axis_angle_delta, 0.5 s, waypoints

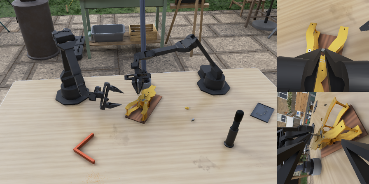R 269 -167 112, -6 95 -31, 36 -27 -89, 66. L 239 -65 124, 66 -2 -75, -30 -93 -23, 6. Camera 1282 -183 918, -79 9 -60, 11 99 0

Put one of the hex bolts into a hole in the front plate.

right position: 0.0 0.0 0.0
left position: -0.2 -0.3 -2.7; rotation: -0.40 -0.35 -0.85 0.8; gripper: 0.0
